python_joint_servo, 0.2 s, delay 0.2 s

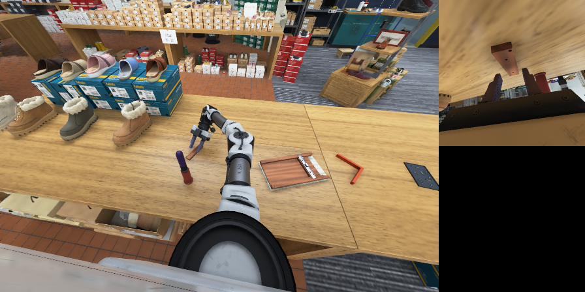R joints 7 76 -97 42 -55 97 -121, 751 235 35, -63 31 -71, -44 -90 0, 44. Torso joints 662. Base. Head 9 50. Camera 246 12 689, 64 10 -77, 16 -99 0
arm.servo_j([0.130, 1.325, -1.692, 0.732, -0.967, 1.698, -2.107])
arm.gripper.move(0.044)
torso.move(0.662)
base.move(0.000, 0.000, 0.000)
head.move(0.156, 0.871)

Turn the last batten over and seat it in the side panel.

arm.servo_j([0.123, 1.320, -1.691, 0.717, -0.967, 1.701, -2.116])
